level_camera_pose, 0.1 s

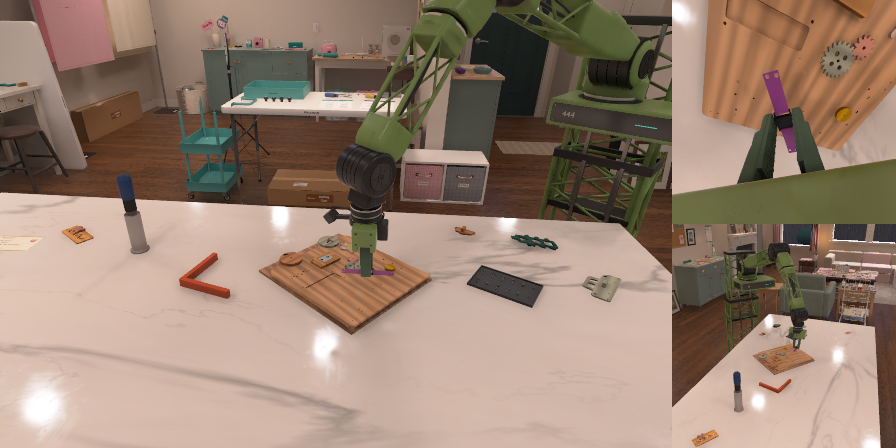R 69 531 805, 5 100 4, 16 -5 99, 21. Base. Camera 593, 0 45 89, 100 0 0
R517633451505600504516495599021 B500500500

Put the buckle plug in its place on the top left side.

R519634448503600503488498599013
